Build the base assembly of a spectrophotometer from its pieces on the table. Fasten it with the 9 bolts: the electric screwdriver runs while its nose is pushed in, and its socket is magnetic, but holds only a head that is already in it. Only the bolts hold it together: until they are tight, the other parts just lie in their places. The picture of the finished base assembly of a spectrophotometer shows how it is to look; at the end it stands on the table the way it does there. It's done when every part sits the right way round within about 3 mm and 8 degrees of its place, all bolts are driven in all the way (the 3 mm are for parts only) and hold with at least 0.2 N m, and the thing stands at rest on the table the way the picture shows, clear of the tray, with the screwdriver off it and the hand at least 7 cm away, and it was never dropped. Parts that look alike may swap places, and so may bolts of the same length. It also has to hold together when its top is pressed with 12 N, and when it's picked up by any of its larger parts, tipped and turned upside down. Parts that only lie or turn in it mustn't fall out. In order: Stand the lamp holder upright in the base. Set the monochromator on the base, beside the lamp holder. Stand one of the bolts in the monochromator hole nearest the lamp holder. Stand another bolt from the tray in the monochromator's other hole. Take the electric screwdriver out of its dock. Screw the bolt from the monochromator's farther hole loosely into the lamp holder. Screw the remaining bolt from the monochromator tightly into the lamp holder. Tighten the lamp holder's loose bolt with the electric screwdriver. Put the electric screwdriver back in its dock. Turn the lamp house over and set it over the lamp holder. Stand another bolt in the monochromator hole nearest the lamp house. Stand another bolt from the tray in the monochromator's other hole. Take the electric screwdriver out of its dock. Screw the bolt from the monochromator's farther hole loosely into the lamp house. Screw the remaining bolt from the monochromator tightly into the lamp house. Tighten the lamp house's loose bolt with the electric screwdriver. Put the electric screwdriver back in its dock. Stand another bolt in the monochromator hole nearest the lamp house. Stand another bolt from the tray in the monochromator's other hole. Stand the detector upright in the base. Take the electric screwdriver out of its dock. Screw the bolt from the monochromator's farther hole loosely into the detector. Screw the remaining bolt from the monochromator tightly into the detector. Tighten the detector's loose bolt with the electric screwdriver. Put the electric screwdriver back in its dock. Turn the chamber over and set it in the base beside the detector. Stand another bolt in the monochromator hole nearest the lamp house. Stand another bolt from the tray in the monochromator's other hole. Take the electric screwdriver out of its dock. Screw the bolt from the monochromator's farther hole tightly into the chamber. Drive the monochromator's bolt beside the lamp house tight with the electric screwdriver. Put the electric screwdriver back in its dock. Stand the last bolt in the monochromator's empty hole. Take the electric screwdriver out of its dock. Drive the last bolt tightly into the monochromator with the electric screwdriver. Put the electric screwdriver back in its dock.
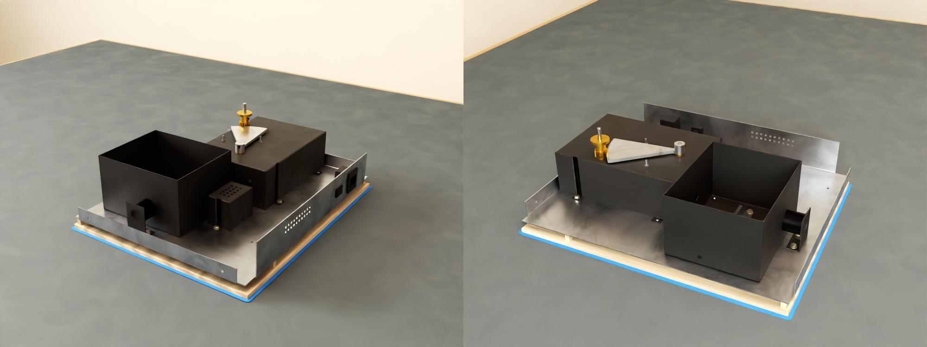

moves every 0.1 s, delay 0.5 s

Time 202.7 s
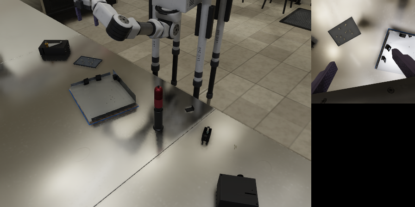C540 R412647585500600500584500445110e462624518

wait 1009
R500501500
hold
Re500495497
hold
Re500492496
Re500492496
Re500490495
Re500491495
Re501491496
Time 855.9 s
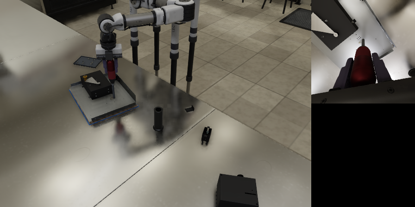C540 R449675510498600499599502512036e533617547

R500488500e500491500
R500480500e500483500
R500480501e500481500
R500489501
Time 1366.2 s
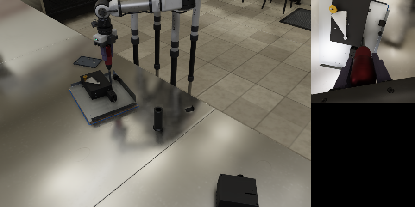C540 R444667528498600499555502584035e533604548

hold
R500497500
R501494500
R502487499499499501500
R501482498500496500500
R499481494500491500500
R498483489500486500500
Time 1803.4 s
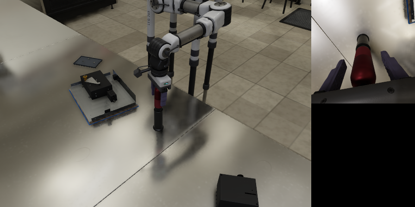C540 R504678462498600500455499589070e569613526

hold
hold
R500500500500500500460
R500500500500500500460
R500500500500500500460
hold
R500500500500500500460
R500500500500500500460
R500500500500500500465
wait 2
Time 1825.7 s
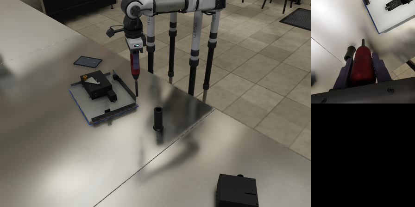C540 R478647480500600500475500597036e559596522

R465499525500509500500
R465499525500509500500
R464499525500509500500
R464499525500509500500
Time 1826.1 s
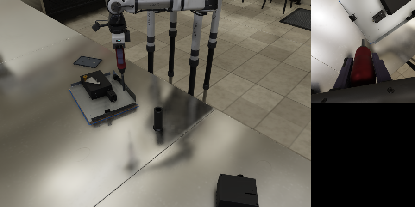C540 R465647490500600500487500599036e551595517

R463499525501509500500
R463499525501509500500
R463500526500509500500
R464500526500508500500
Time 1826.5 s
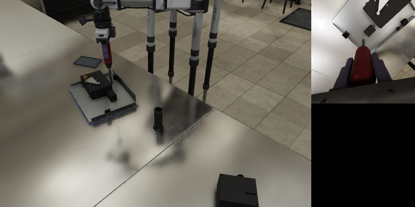C540 R447647502500600500502500600036e538593512

R465500526500508500500
R465501526500509500500
R466504525500509500500
R467509523501508500500
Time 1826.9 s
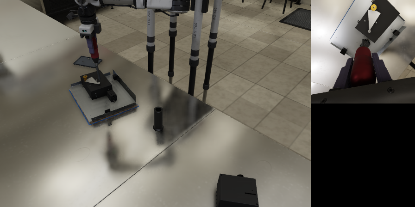C540 R431647513501600501516499599036e522592508

R471517519501507501500
R476525517500506501500
R483528513500504500500e479518500
R490529508500502500500
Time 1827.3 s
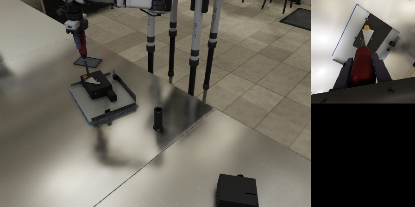C540 R415648524502600501528499596036e505592507

R496523503500501500500
R499515501
R500507500
R500502500
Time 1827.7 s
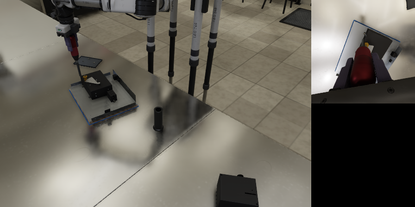C540 R403657532502600501538498593036e490596507

hold
hold
hold
hold
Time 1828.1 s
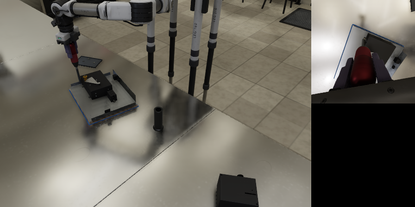C540 R401666533502600501539498592036e486602507

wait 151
R501500501
R502502501500500501500
R503506501
R504510501
R504509501
R503507501
R502503501
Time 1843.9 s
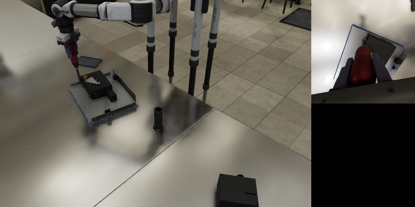C540 R401668533502600501539498592036e486602507

R501501501
hold
hold
hold
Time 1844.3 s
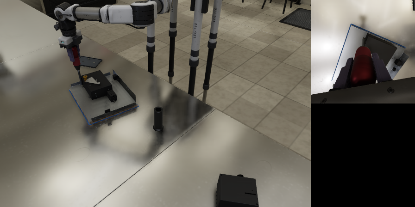C540 R403672534501600501539498592036e488604506

R500499500501500500500
hold
hold
hold
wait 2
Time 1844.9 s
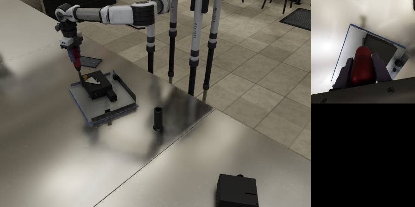C540 R403673534501600501539499592036e488605506

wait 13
R500498501499500499500
hold
hold
R500499500
hold
hold
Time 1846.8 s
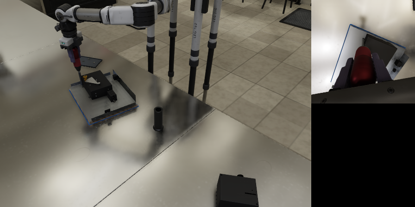C540 R403673534501600502539498592036e488605506

hold
hold
hold
hold
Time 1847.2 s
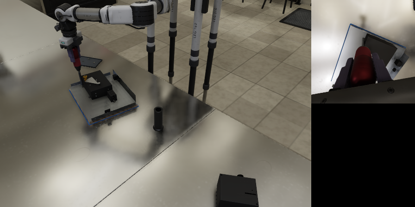C540 R403673534501600501539498592036e488605506

hold
hold
hold
hold
hold
hold
R501498500
R501498499501500501500
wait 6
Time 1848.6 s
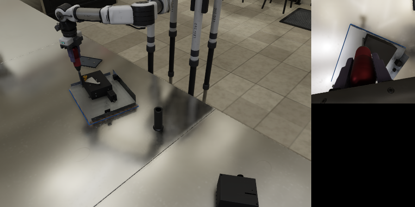C540 R403672534500600502539498592036e488605506

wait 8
R500500500
R500503500
R500505500
R500505501e500508500
R500504501
R500498499e500496500
R500497499
hold
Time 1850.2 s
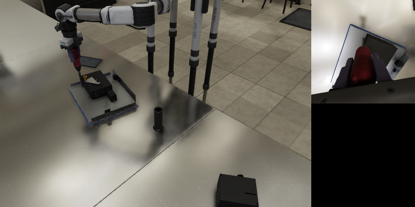C540 R403673534500600502539498592036e488605506

hold
hold
hold
hold
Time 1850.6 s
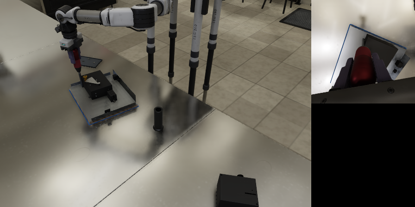C540 R403674534501600502539498592036e488606506

hold
hold
hold
hold
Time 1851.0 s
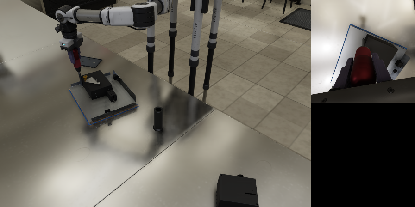C540 R403674534500600502539498592036e488606506

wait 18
R500500500
hold
R500500500
hold
hold
hold
hold
hold
hold
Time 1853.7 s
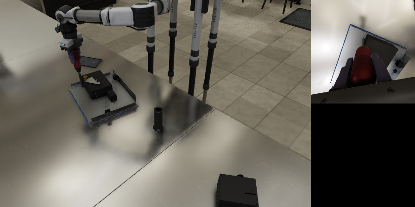C540 R403674534500600502539498592036e488606506

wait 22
R500497500
R500496500
R500494500
R500492501
R500489501
R500488500
R500487500
R500488500
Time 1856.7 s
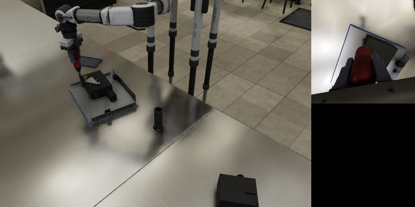C540 R403674534501600502539498592036e488606506

R501491500
R501495500
hold
hold
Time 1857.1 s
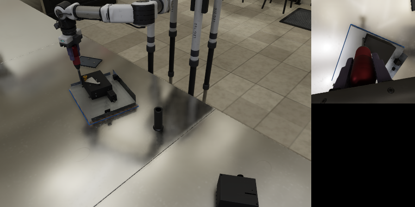C540 R403669534500600502539498592036e488604506

hold
hold
hold
hold
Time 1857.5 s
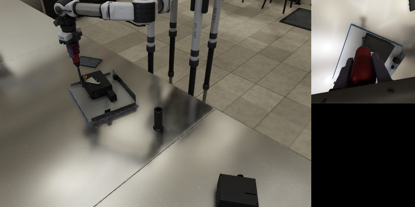C540 R403666534500600502539498592036e489602506

hold
hold
hold
hold
hold
R500498500
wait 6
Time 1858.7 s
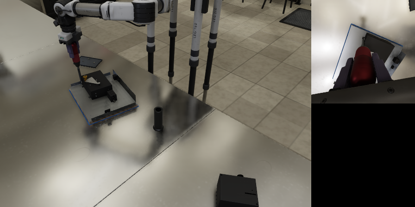C540 R403666534500600502539498592036e489602506

hold
hold
hold
hold
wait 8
